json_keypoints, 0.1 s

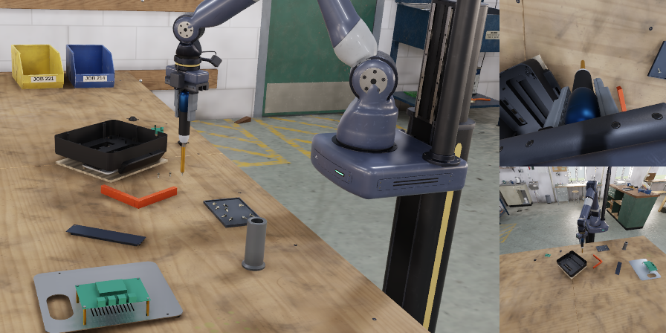R 451 -250 170, 0 0 -100, -46 89 0, 34. Base. Camera 1024 1420 664, -39 -86 -33, -92 39 8
{"arm": {"points": [451.4, -250.0, 290.3, 463.9, -274.1, 170.3, 438.9, -226.2, 170.3]}, "base": [0.0, 0.0, 0.000]}

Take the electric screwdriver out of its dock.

{"arm": {"points": [451.3, -251.0, 293.1, 455.5, -260.3, 173.2, 446.9, -242.0, 173.1]}, "base": [0.0, 0.1, 0.000]}
